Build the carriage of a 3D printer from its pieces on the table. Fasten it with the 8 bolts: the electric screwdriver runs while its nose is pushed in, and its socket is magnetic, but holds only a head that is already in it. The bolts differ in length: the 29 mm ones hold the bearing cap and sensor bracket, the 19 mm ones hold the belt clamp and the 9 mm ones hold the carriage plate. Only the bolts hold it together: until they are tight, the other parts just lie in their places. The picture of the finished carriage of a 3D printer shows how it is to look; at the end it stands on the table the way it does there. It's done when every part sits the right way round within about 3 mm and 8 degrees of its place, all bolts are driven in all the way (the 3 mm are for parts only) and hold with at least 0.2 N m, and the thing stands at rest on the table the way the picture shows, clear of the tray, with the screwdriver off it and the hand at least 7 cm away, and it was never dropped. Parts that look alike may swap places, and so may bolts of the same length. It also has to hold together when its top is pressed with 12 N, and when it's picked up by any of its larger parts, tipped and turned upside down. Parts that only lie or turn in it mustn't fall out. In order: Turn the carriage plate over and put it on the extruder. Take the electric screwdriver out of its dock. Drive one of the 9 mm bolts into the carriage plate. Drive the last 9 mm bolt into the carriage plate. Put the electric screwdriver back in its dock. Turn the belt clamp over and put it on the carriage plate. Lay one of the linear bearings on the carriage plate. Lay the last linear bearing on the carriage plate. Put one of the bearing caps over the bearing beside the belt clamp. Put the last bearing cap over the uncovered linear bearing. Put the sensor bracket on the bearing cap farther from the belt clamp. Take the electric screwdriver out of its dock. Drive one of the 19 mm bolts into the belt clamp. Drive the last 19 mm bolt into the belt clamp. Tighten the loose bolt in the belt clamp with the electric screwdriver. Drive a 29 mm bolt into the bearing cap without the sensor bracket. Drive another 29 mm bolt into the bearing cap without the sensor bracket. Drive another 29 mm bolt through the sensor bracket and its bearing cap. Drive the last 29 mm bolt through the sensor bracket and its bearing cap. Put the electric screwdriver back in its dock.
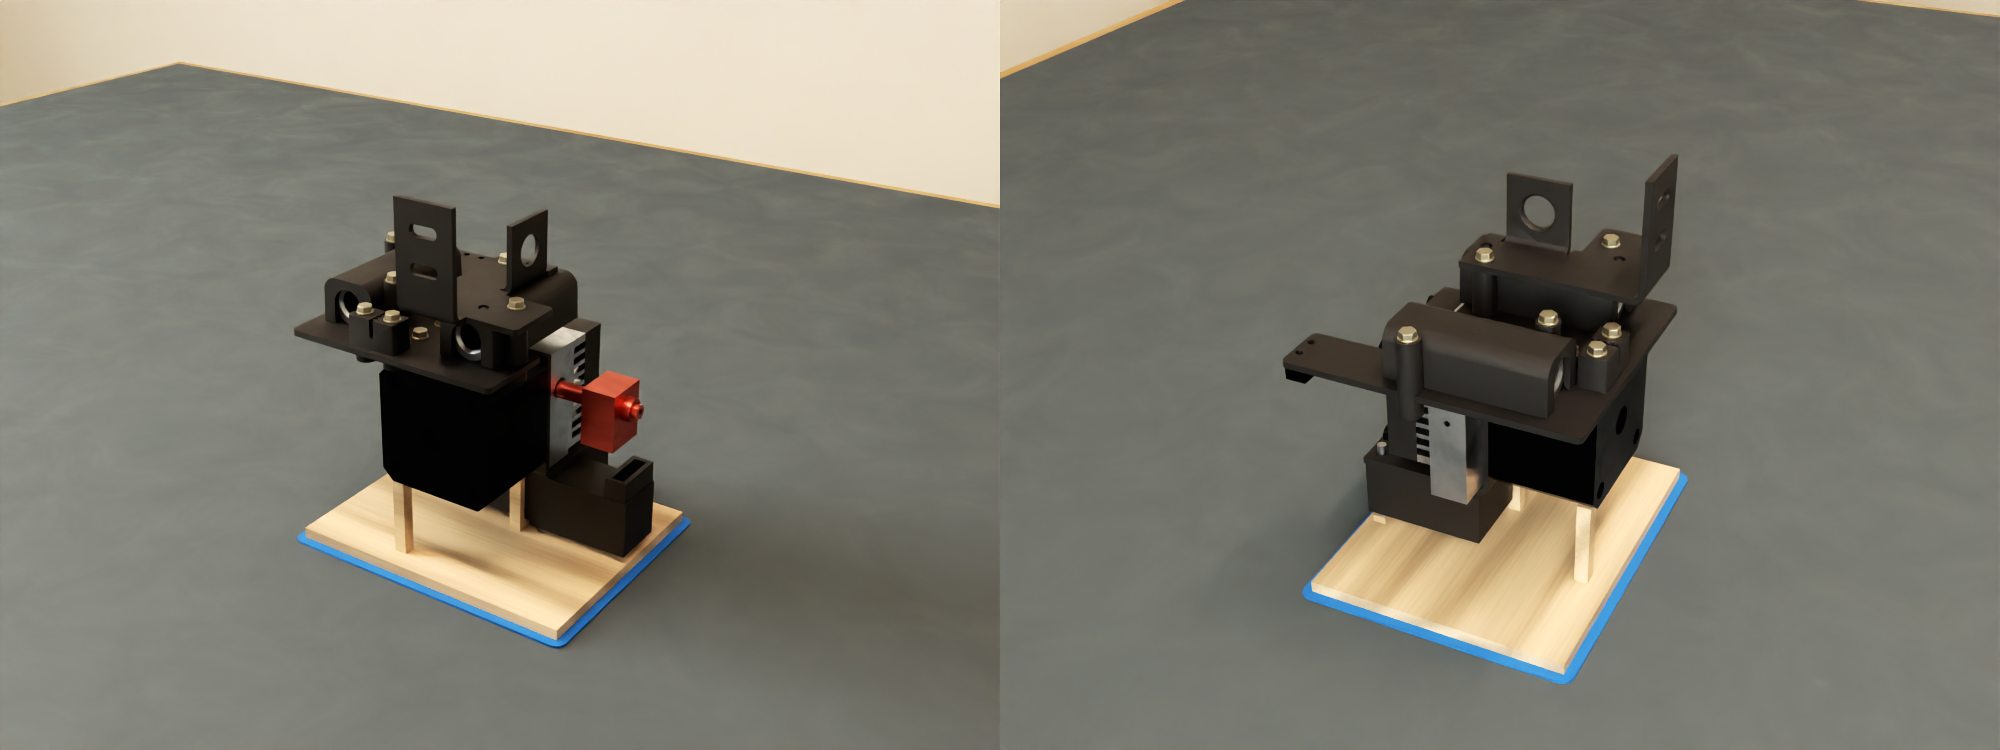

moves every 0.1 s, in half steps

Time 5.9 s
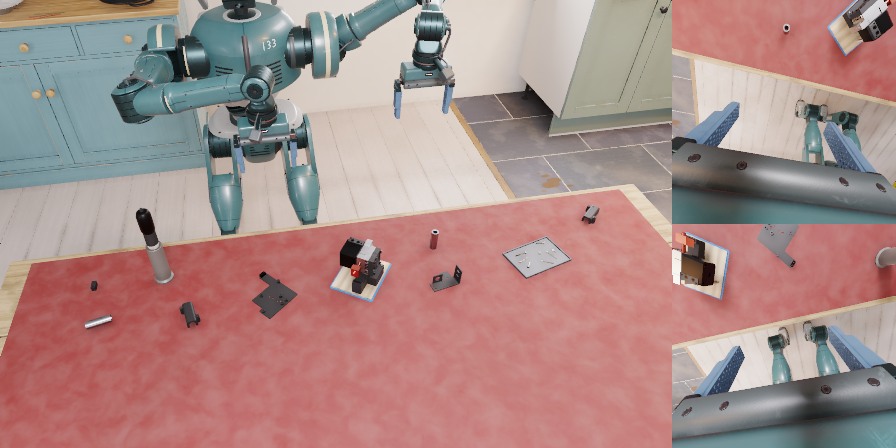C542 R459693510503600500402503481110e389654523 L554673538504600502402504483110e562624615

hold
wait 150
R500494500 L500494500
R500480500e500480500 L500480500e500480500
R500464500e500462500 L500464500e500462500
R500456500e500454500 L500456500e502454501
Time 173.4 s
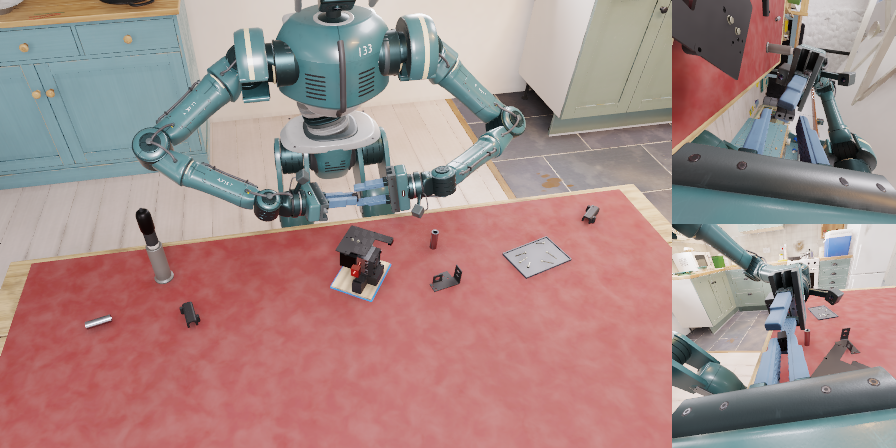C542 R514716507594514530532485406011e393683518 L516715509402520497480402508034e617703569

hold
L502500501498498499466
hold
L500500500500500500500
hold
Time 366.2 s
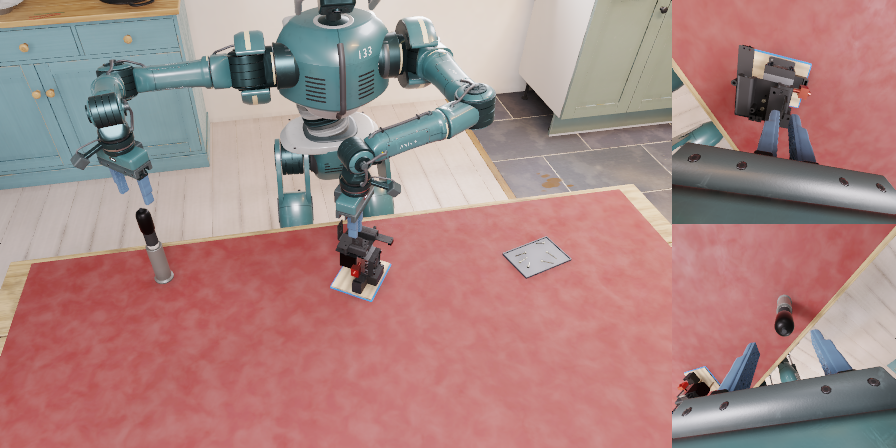C542 R388693485503600498413503549067e369657553 L514714478500600505458505409014e578655513

R500522500
R500508500499500502503
R503502499500500500496
hold
R500500500500500500500
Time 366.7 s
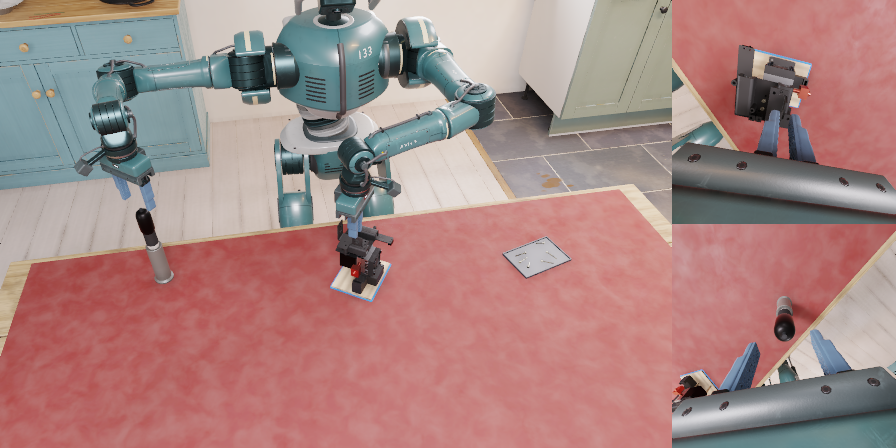C542 R389696485502600498413503549066e369658554 L514714478500600505458505409014e578655513

hold
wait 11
R500506500500500500489
R500520500
R499534502500500500488
R499540502
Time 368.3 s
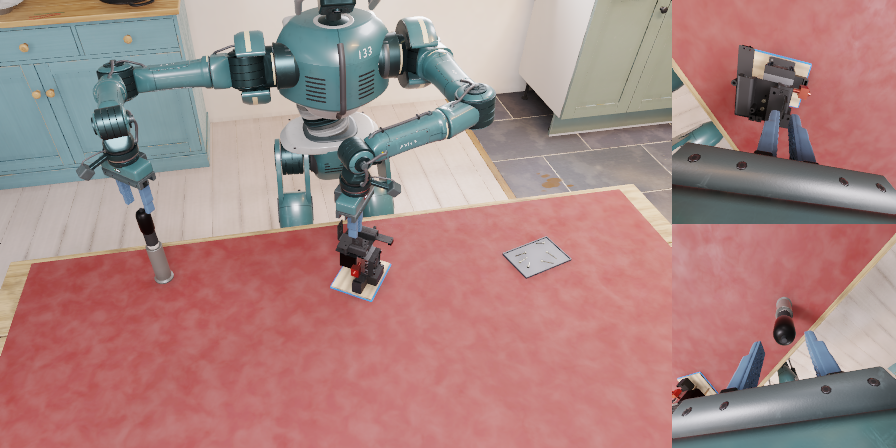C542 R388700485502600497413503549053e369658555 L514714478500600505458505409014e578655513

R499542502
R500542500
R500542500
R500542500
R500540500
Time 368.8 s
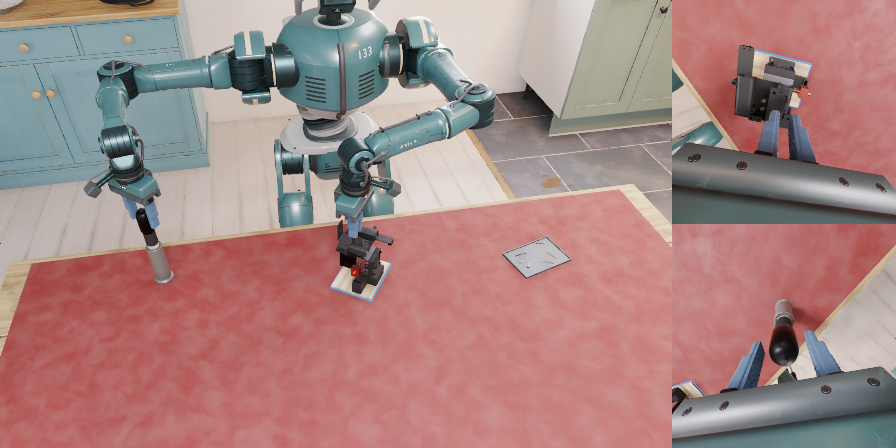C542 R388712485502600498413503549053e368659556 L514714478500600505458505409014e578655513

R500536500
R500528500
R498514499
hold
hold
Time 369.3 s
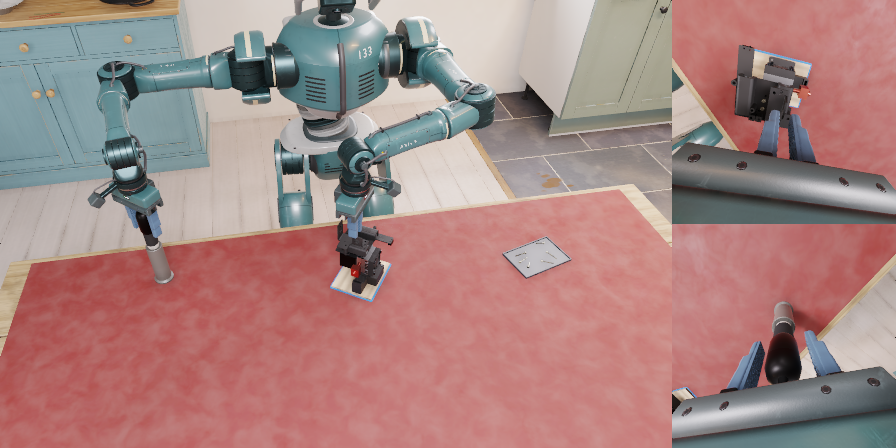C542 R388718485502600497413503549053e368659556 L514714478500600505458505409014e578655513

R500498500500500500460
R500500500500500500460
R500500500500500500460
R500500500500500500460
R500500500500500500465
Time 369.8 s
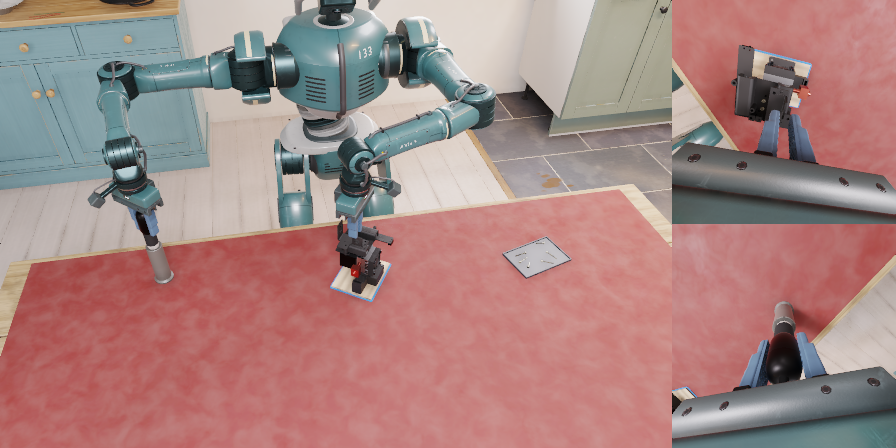C542 R388717485502600497413503549034e368659556 L514714478500600505458505409014e578655513

hold
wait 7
R500488500
R500468500
R502446501
R502430501
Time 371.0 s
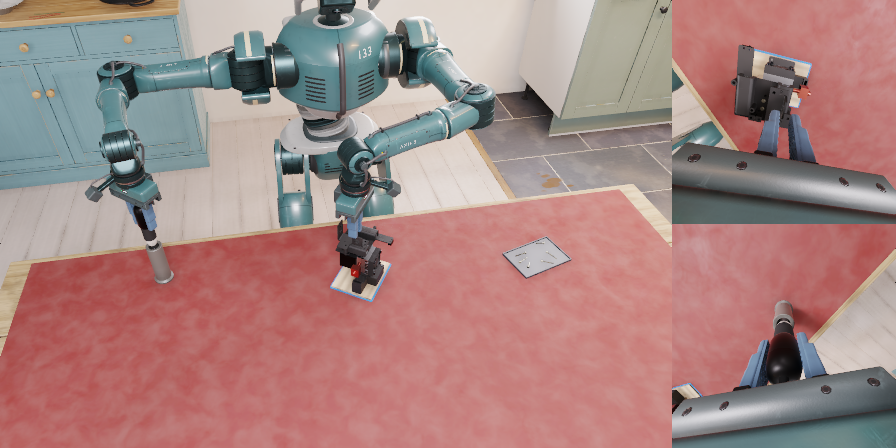C542 R388712485502600497413503549034e368659556 L514714478501600505458505409014e578655513

R502422501
R501424498
R501426498
R501426498
R500432500
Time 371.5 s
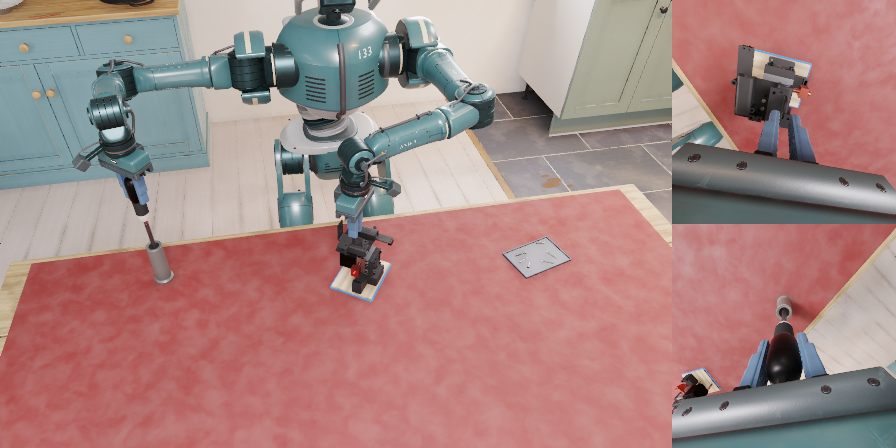C542 R388692485502600497413503549034e369657553 L514714478501600505458505409014e578655513

R500442500
R502460501
hold
R500496500
hold
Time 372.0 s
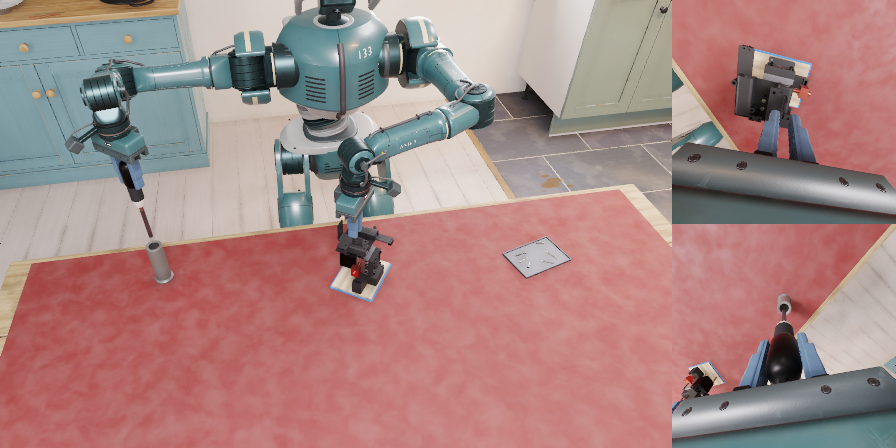C542 R388683485502600498413503549034e370656550 L514714478501600505458505409014e578655513

hold
R500498500
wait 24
R504496501 L502498501
R520488503500498500500 L513492500500498500500
R542476506498494499500 L529486501500494500500
R571470509497490501500 L554486504500488500500
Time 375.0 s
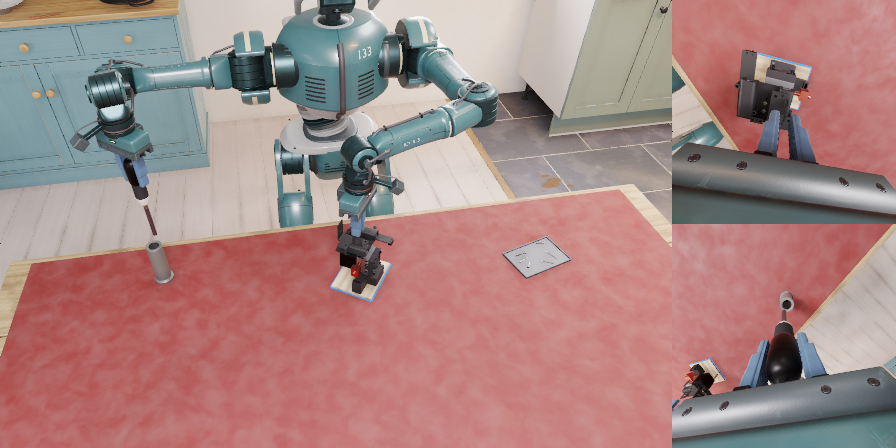C542 R393681485502600497412503548034e370655549 L517713478500600505460505408014e580654514

R593470513497486503500 L574488506501482498500
R605474515497482503500 L584494508501476496500
R606480517497480501500e515478461 L586500508501472496500
R606484517498480499500 L586506508501472496500
R608486518498480499500 L586506508501472496503
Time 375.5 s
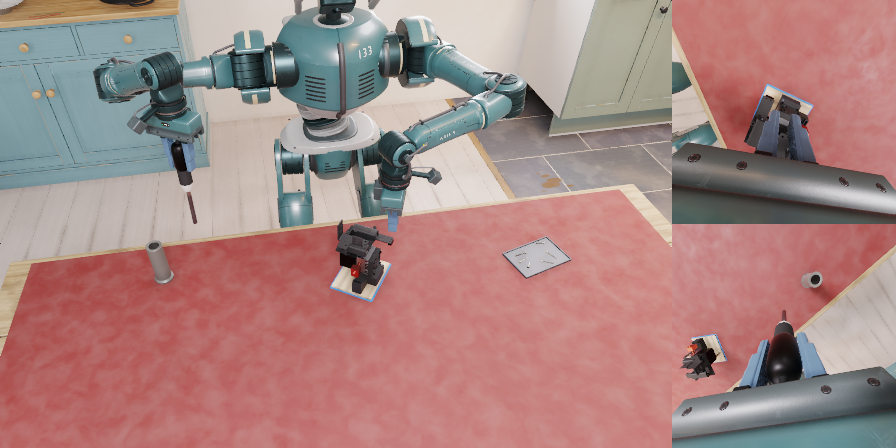C542 R419675489501600494405503533034e374651539 L538711481502600506481506402014e597653521

R608488518497478501500 L586510508503470497500e555498536
R609490516497478501500 L586512508503470497500
R608490518498478499500 L586514508501470496500
R608492518498478499500e556472437 L586516508502470494497
R609492516498478499500 L584516508502468494500e538502538
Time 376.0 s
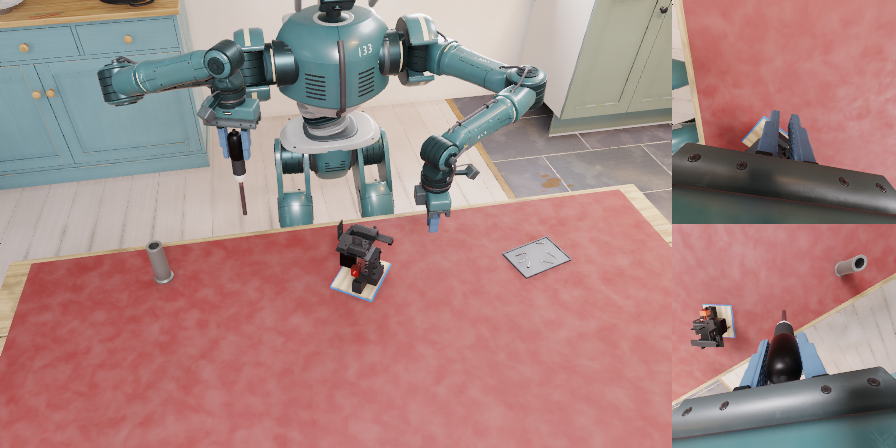C542 R448672494501600492401502512034e385643522 L562715483503600508510508401010e611655532

R607494515500478500500e570468437 L584518508502468494500
R609494516501478498500 L584516508502468494500
R609496516501478498500 L583520509502470494500
R611500517501478498500 L585526510503470492500
R611500515500478500500e596474455 L586524508503468492500
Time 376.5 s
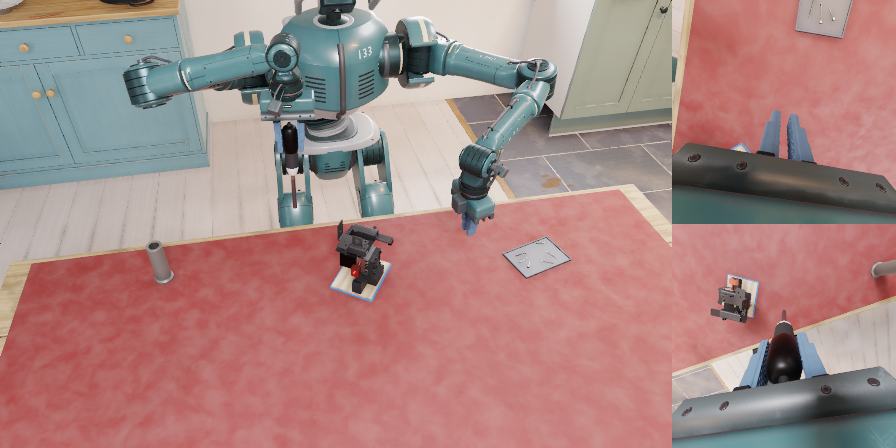C542 R477672498503600493400502492034e407635505 L584720486505599512538509408011e620655541

R611500517500478500500 L584526508503468492500
R608500518501478498500 L580528508503470492500
R608502518503478499500 L580530508503470492500
R606504517503480499500e603488482 L580530508503470492503
R609506516503480499500 L580534508503470491500
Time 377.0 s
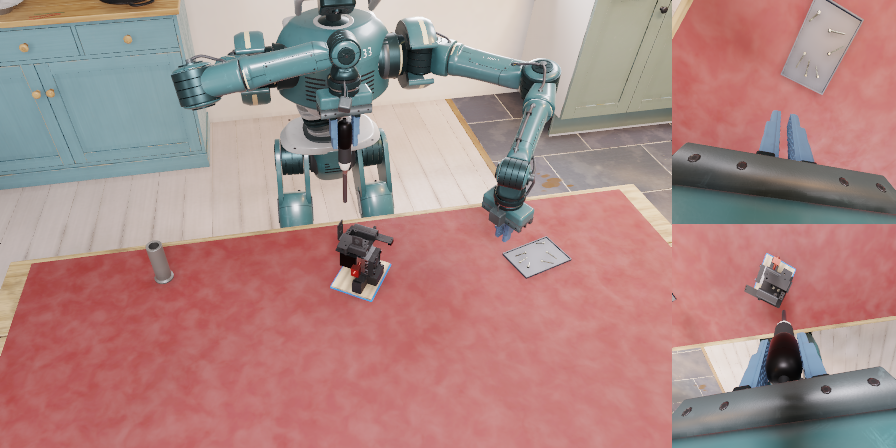C542 R507673502504600496404502472034e435631497 L605728489508598516564508423012e624658548

R609506516502478501500 L577538509503470491500
R605508515502478501500 L575542509503472492496
R605512515503480499500 L571546508503474492500
R604518517503482499500 L553550505503480492500
R600522515502484501500 L533552503502488494500
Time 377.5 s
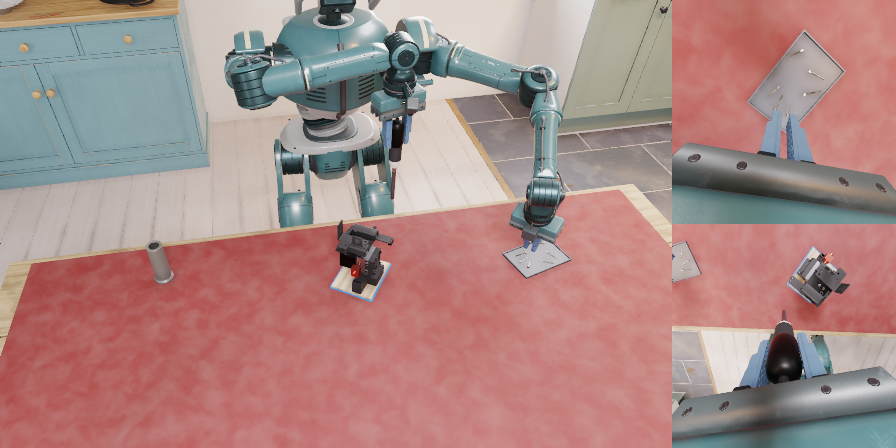C542 R536676507504600499411503455034e464632499 L624739491510597522581505442009e624664548

R581524511502488501500 L515544501
R557524507500492500500 L504534499e494508492
R527514501e524502510 L500518500
R507502498
R500496500501500498500
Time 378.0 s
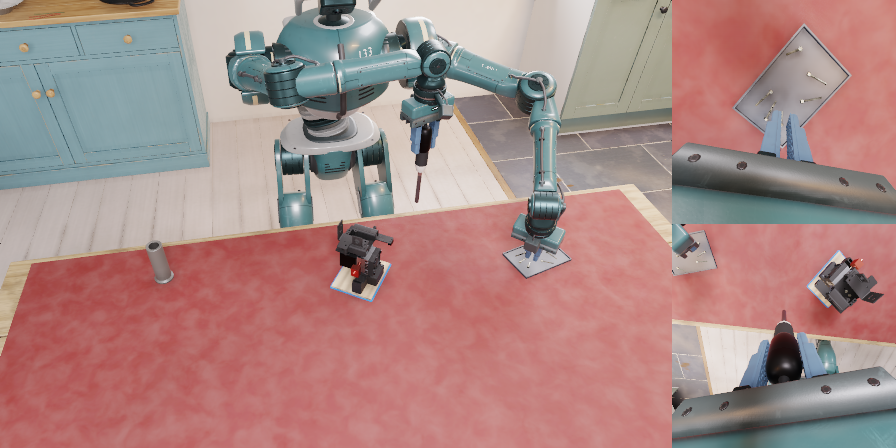C542 R549680509503600500414503449034e477634503 L626747491511597522582504443009e623665546

hold
hold
L500498500500498500500
hold
hold
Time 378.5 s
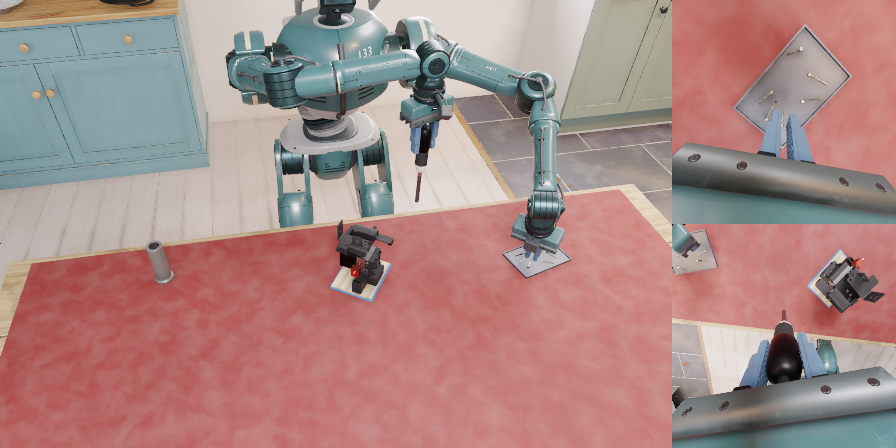C542 R549681509504600500414503449034e477634503 L626747491511597522583504444009e623666546

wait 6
L500502500
L498506499
L498510499500502500500
L501510498
L501510498
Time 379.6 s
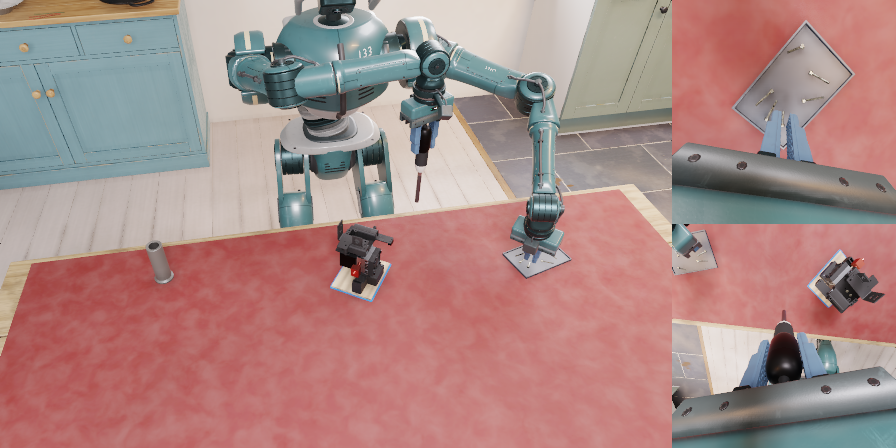C542 R549681509504600500414503449034e477634503 L626748491511597522582504443009e622667545

L498512499
L499512502
L500510500
L500508500
L500506500
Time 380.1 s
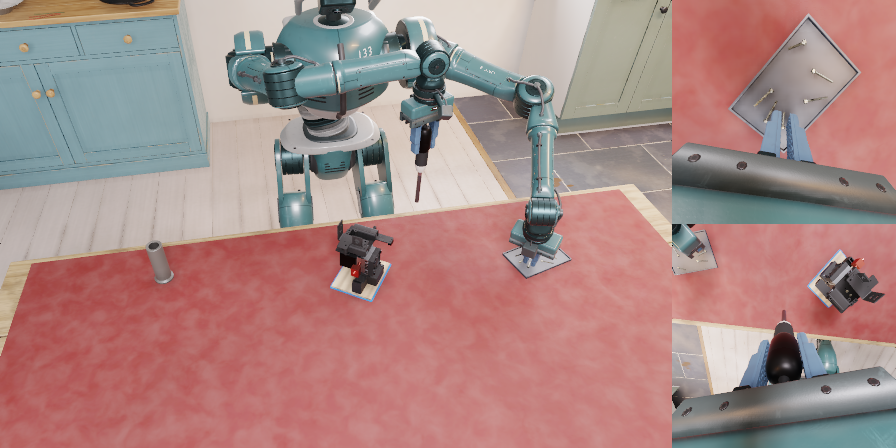C542 R549681509504600500414503449034e477634503 L625751491511597522582504443009e622668545

L500506500
L500506500
L500504500
L500504500
L500504500
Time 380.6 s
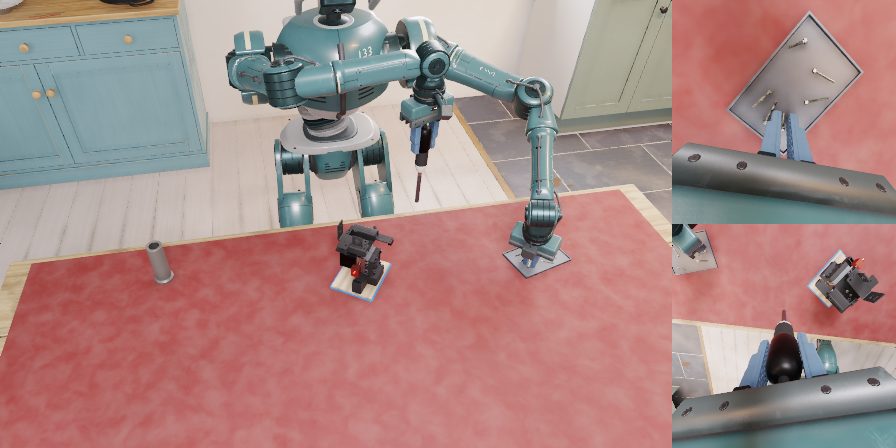C542 R549681509504600500414503449034e477634503 L626753491511597522582504443009e621669545

L500504500
L500504500
L500500500
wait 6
L500500500500500500497
hold
hold
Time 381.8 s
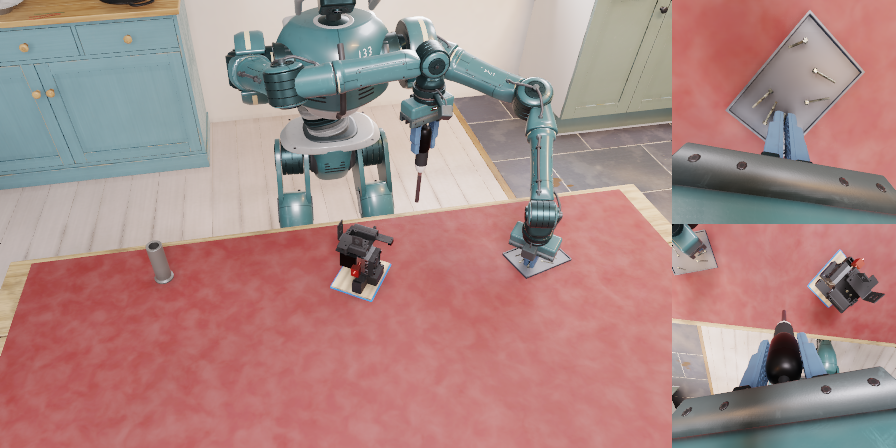C542 R549681509504600500414503449034e477634503 L626753491511597522582504443003e621669545

hold
hold
hold
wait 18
R500502500 L500486500
R500510500 L500468500
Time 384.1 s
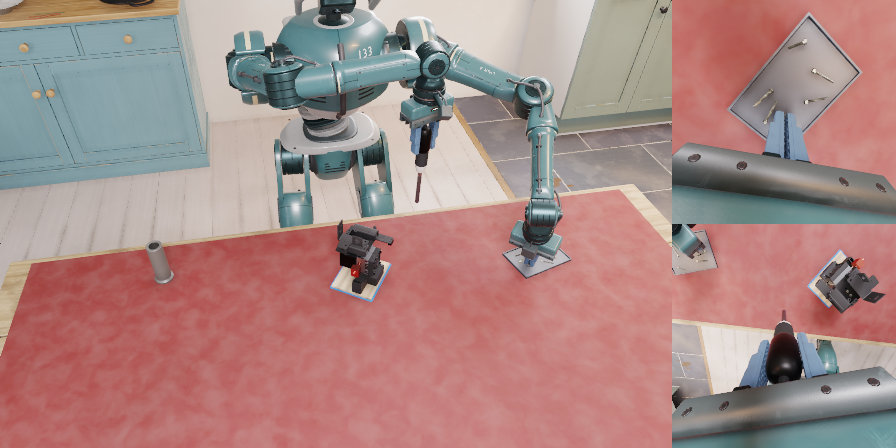C542 R549681509504600500414503449034e477634502 L626751491511597522582504443003e621668545

R499516502 L499452485497500501500
R499518502 L499446466497500503500
R500518500 L485438451490502511500
R500516500 L466432444478504522500
R499514502 L443432451466506533500
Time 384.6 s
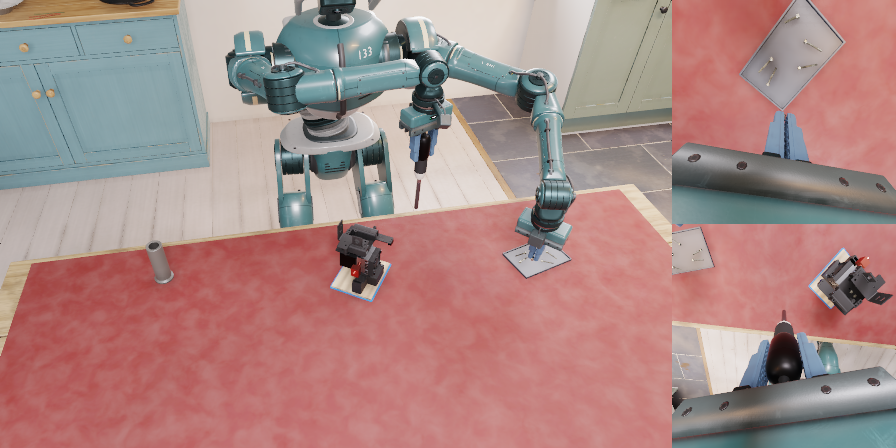C542 R549686509504600500414503449034e476637502 L621735480500600510580506441003e622663545

R499510502 L421440465456508542500e536484557
R500506500 L405452482448510548500
L396464500447510550500
L391472516446508551500
L392480526449508550500e525516587
